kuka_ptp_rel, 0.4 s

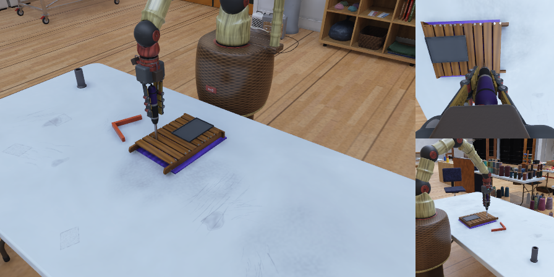R joints -6 22 33 82 2 41 -82, 639 65 168, 3 2 -100, 100 -7 2, 29. Torso joints 255. Base. Camera 1415 891 828, -65 -49 -58, -60 80 0

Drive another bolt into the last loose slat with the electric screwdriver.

PTP_REL {A1 0.02, A2 -0.31, A3 -0.17, A4 0.10, A5 -0.01, A6 0.38, A7 0.00}
GRIP(0.0)
